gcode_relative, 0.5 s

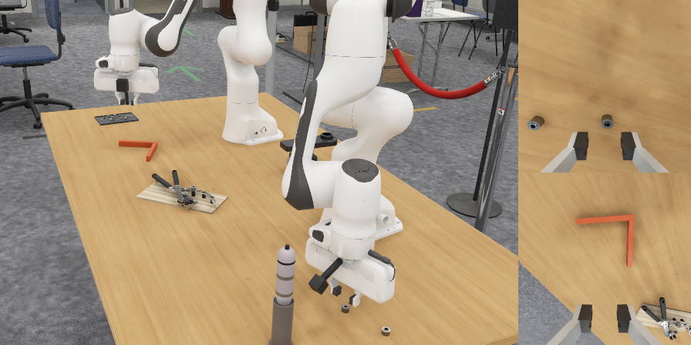R 479 -309 949, 0 0 -100, -86 50 0, 25. L 261 676 809, 1 0 -100, 34 -94 0, 33. Camera 856 1509 1522, -39 -83 -41, -91 41 4

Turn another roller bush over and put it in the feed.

T1 G91 G1 X0.0 Y0.1 Z0.0
T2 G91 G1 X-8.4 Y-6.3 Z-25.6 A0.1 B0.4 C0.0 S28.1
